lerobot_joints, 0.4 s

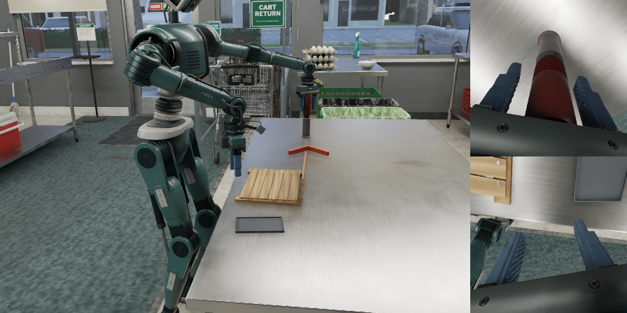R joints 92 70 -119 113 79 -64 16, 373 -336 153, 0 0 -100, 50 -87 0, 56. L joints 66 63 -78 44 89 -76 -70, 457 620 156, -1 1 -100, -75 -66 0, 62. Torso joints 485. Base. Camera 778 -1577 631, -29 90 -32, 95 30 -2
{"right_j1.pos": 91.8, "right_j2.pos": 70.3, "right_j3.pos": -119.5, "right_j4.pos": 113.5, "right_j5.pos": 78.7, "right_j6.pos": -64.4, "right_j7.pos": 15.9, "right_grip.pos": 51, "left_j1.pos": 65.7, "left_j2.pos": 63.4, "left_j3.pos": -78.1, "left_j4.pos": 43.7, "left_j5.pos": 89.2, "left_j6.pos": -75.8, "left_j7.pos": -69.5, "left_grip.pos": 57, "t1.pos": 485.3, "forward.pos": 0.0, "left.pos": 0.0, "turn_left.pos": 0.0}

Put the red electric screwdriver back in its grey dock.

{"right_j1.pos": 91.8, "right_j2.pos": 70.3, "right_j3.pos": -119.5, "right_j4.pos": 113.5, "right_j5.pos": 78.7, "right_j6.pos": -64.4, "right_j7.pos": 15.9, "right_grip.pos": 51, "left_j1.pos": 67.3, "left_j2.pos": 64.8, "left_j3.pos": -77.6, "left_j4.pos": 45.9, "left_j5.pos": 88.3, "left_j6.pos": -77.7, "left_j7.pos": -68.6, "left_grip.pos": 57, "t1.pos": 485.4, "forward.pos": -0.1, "left.pos": 0.0, "turn_left.pos": 0.0}
